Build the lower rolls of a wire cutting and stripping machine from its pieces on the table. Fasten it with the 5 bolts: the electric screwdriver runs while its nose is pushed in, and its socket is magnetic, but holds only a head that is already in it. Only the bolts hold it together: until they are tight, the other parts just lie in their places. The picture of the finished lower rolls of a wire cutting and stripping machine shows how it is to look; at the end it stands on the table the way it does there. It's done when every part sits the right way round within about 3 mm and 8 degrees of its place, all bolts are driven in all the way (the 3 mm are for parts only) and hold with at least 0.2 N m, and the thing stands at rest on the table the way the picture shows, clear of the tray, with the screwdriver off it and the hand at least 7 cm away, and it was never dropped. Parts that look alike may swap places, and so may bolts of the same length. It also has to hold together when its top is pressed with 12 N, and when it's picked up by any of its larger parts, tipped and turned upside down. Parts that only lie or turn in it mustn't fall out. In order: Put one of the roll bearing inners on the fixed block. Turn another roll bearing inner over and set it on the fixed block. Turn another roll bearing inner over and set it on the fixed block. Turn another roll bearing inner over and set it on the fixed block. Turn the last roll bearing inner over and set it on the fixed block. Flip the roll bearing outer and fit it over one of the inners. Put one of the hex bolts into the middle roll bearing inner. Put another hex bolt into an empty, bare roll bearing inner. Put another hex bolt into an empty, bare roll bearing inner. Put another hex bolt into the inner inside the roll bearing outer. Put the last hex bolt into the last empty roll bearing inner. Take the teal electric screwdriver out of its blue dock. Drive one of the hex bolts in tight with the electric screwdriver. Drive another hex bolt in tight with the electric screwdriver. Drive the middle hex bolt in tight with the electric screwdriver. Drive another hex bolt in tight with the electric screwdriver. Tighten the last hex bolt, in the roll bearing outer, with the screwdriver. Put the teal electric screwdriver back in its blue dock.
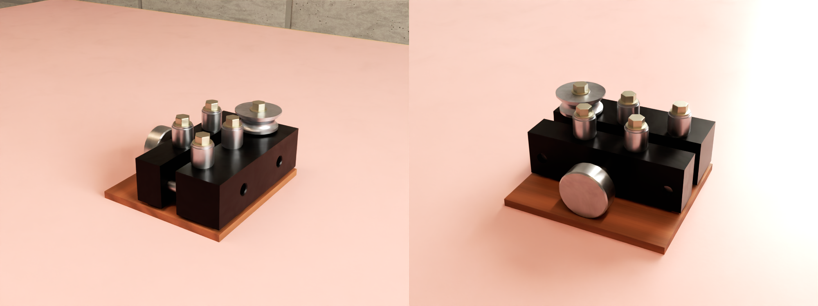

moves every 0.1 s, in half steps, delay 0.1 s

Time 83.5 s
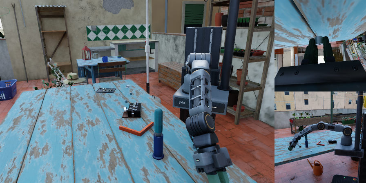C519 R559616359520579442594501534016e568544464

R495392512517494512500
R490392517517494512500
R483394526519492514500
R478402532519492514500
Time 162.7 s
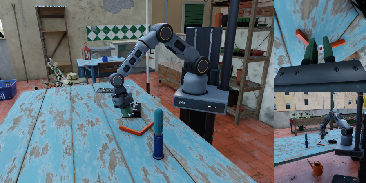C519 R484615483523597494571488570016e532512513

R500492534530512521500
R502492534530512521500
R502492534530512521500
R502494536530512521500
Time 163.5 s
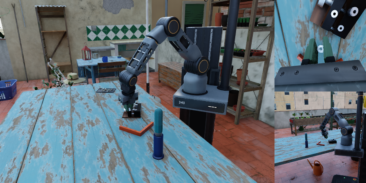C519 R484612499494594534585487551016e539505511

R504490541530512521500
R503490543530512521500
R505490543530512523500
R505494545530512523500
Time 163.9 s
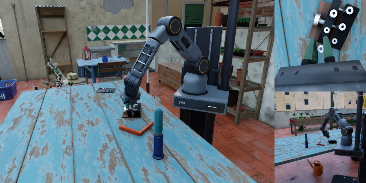C519 R485610507483583554590491542016e541505510

R505500547530510521500
R506506541524510519500
R503516525517506512500
R503520510
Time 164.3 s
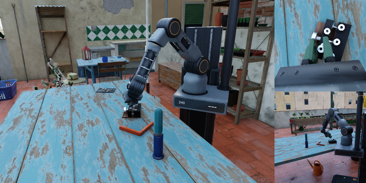C519 R486610516476567570594498534016e539507508

hold
hold
R500500500500502500500
hold
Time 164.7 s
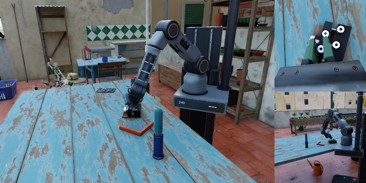C519 R486612518475564573594499533016e538510507

hold
hold
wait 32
R500502500
R498508500
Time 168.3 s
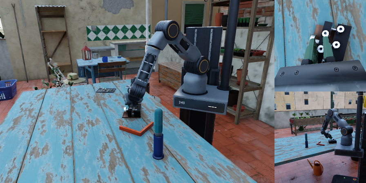C519 R486612518476564573595499532016e537510506

R496512500
R498512502
R500508502
R500506500
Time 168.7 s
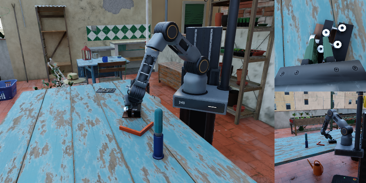C519 R485615518476564573595499532016e536511506

R500506498
R500506500
R500504500
hold
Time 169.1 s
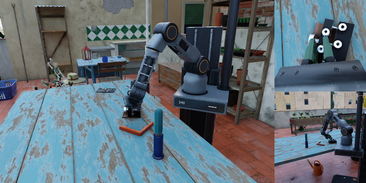C519 R485616518476564573595499532016e536512506

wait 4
R500502500500500500515
R500502500500500500508
hold
hold
hold
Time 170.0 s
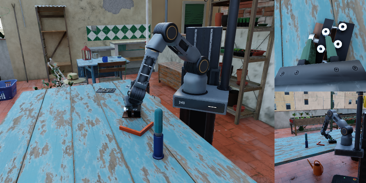C519 R485616518476564573595499532030e536512505

hold
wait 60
R500498500
R500480502498500500500
R501462508496500500504
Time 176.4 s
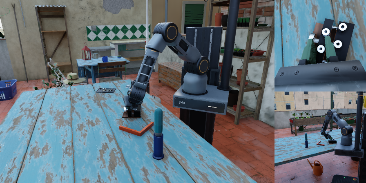C519 R485616518476564573595499532024e536512505

R500456538485500494500
R500468570473500491500
R500482589467500488500
R500494589463500488500
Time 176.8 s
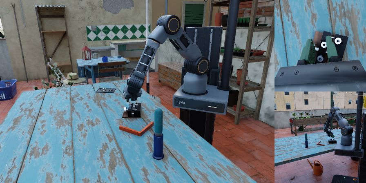C519 R485608527479574564595500532028e540503515

R497502582463500488500
R498508576463500488500
R499508568465500488500
R499506562467500488505
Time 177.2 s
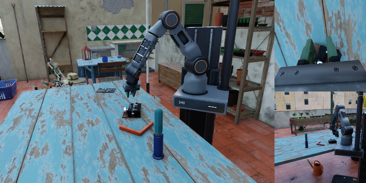C519 R485609544487590541595499532028e543497530

R500504558469500489500
R498502552471500491503
R499502548473498491500
R499504548471498491500
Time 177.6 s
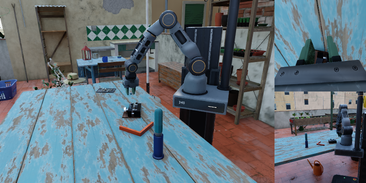C519 R485610556494598520595499532033e543497541

R500506554469500489500
R498506560465500488500
R499506564463500488500
R499504568463498488500
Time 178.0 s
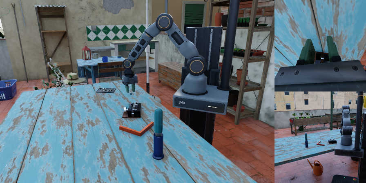C519 R485611567502600496595499532031e541500551

R501504568463498488500
R500504570463500488505
R502504575463500488500
R502506579463500488500
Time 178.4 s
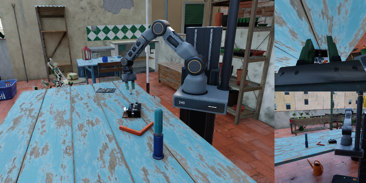C519 R485612582511595470595499532031e536508565

R499510584463500488500
R498518588463500488500
R500528576469500489497
R500536554477500491500
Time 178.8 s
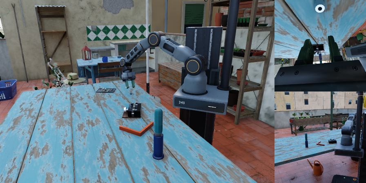C519 R485614600519582446595500533036e532525580

R499536528487500495500
R501532510494500497500
R500518500
hold
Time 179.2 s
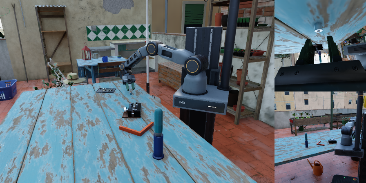C519 R485621605522576439595499533033e530541588

hold
hold
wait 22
R500502500500500500495
R502512502
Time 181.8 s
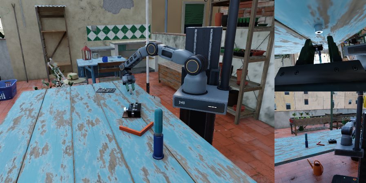C519 R485621605522576439595499533033e530541588

R504524502
R502528500
R500524498
R498516498
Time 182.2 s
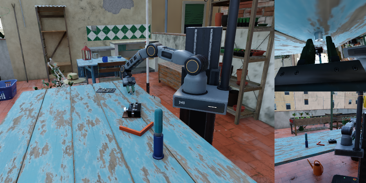C519 R485626605522576439595499533028e529544588

R500510498
hold
hold
R500500500500500500481
hold
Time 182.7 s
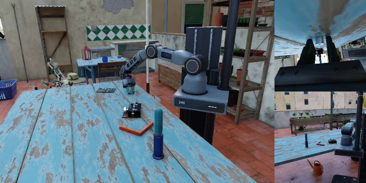C519 R485628605522576439595499533028e529545588

hold
hold
hold
hold
hold
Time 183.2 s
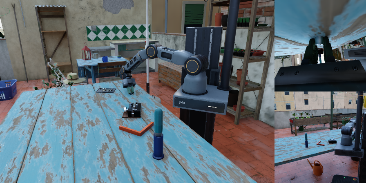C519 R485628605522576439595499533016e529545588

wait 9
R500494500
R500476500
R500452496502500502500
R500430482507498507500
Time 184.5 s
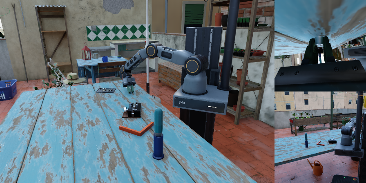C519 R485624605522576439595499533016e529544588

R500422462513494509500
R501436434519492512500
R503458412521492514500
R503478398522490516500
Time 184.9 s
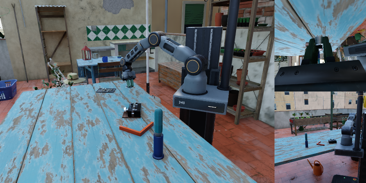C519 R485611595517584448593503536016e532525581

R503490396522490518500
R501498394524490519500
R499500393524490519500
R499502393526490521500
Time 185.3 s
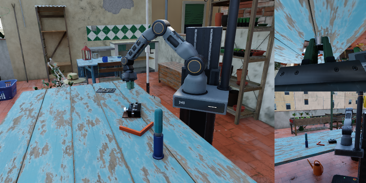C519 R486609573509593465589508544016e537507565

R501502394526488521500
R503502394528488521500
R501500394528488521500
R501498398528490521500
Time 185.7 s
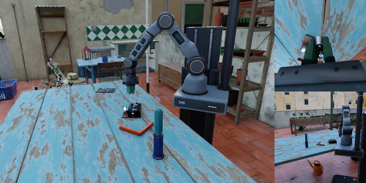C519 R486610551496599484584512554016e542498549

R501498401526490521500
R501500416522490518500
R500500430518492516500
R500500440517494514500
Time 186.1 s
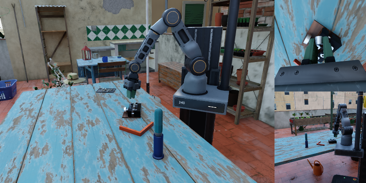C519 R486610532483599501577513562016e547494536

R502500444517494512500
R502500444517494512500
R500498442517494514500
R499498436517492514500
